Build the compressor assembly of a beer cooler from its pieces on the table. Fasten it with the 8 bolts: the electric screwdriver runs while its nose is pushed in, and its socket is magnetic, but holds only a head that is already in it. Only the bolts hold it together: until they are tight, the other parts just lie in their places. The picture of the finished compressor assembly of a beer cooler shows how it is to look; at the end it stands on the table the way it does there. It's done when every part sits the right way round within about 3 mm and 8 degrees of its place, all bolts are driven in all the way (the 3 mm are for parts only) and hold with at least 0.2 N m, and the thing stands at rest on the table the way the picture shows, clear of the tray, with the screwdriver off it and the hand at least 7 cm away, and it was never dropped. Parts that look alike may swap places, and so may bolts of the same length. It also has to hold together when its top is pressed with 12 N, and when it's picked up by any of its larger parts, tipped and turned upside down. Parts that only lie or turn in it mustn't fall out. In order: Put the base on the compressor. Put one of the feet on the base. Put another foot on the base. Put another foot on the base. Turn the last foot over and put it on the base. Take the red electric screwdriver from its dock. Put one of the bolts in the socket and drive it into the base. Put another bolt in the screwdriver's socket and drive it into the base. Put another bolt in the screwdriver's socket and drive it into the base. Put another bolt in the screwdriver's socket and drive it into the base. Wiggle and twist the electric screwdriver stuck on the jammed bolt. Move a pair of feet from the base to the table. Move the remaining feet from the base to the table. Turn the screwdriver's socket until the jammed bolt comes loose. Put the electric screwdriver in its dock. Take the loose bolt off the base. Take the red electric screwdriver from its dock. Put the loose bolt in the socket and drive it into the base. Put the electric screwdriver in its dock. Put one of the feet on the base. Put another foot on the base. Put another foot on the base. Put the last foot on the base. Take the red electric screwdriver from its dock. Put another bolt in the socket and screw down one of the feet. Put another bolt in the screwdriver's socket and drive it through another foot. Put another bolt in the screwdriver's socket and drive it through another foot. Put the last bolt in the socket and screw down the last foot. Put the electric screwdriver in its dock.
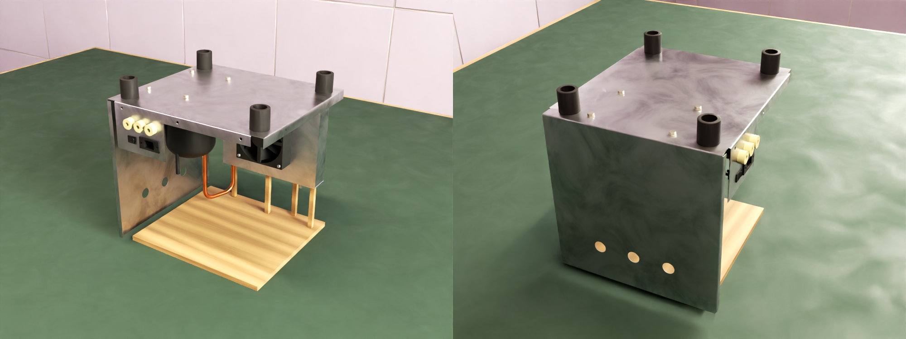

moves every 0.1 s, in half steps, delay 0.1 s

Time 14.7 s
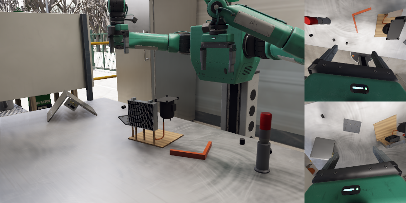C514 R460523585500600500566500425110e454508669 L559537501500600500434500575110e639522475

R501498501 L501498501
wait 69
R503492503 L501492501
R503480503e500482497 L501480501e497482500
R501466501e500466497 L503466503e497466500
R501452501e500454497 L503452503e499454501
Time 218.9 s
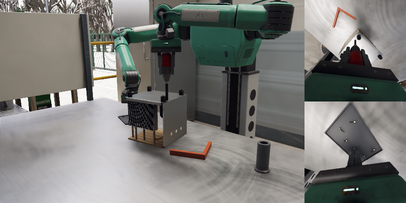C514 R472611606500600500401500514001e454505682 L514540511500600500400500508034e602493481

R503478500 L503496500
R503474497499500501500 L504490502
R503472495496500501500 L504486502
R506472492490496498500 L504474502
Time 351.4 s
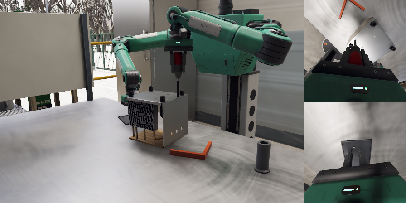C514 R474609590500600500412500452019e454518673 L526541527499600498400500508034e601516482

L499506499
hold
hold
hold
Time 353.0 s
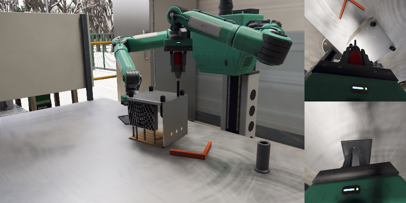C514 R474609590500600500412500452019e454518673 L526541527499600498400499508034e601516482

hold
hold
hold
hold
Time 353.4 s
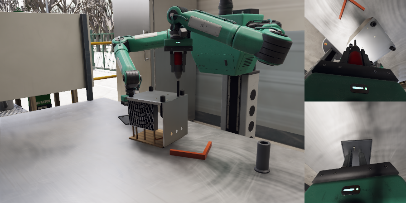C514 R474609590500600500412500452019e454518673 L526541527499600498400500508034e601516482

hold
hold
hold
hold
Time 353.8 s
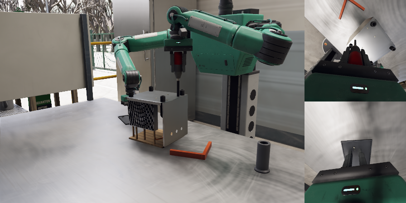C514 R474609590500600500412500452019e454518673 L526541527499600498400500508034e601516482

hold
hold
hold
hold
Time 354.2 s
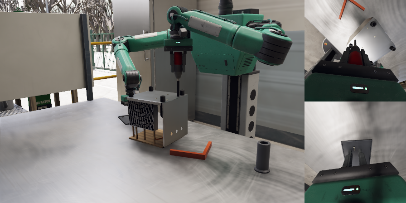C514 R474609590500600500412500452019e454518673 L526541527499600498400500508034e601516482

hold
hold
hold
hold
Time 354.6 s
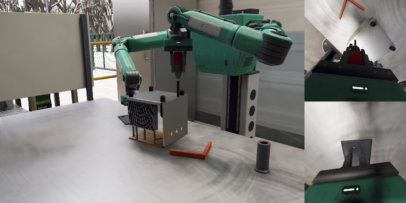C514 R474609590500600500412500452019e454518673 L526541527499600498400499508034e601516482

hold
hold
hold
hold
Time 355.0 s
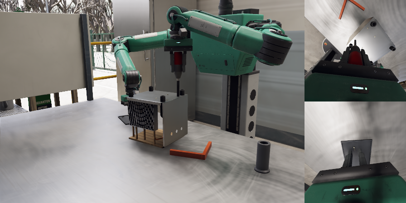C514 R474609590500600500412500452019e454518673 L526541527499600498400500508034e601516482

hold
hold
hold
hold
